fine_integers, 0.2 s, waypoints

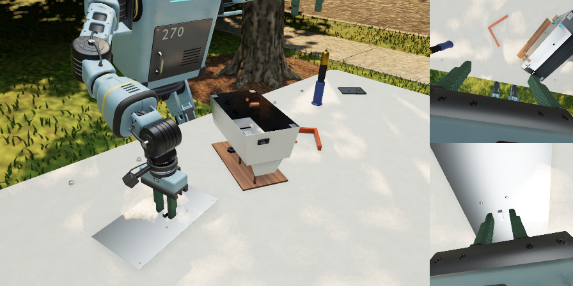R 593 -436 39, 0 0 -100, -98 -22 0, 30. L 509 169 443, -1 -1 -100, 0 -100 1, 110. Base. Camera 1162 -787 620, -64 58 -51, 66 75 1
59301,-43606,3915,24517,-19625,-30,2989,50861,16948,44262,31364,-13,-115,11000,0,0,0

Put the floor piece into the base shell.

59300,-43605,3615,24519,-19629,-15,2989,50845,16938,44276,31360,-12,-116,11000,4,0,0
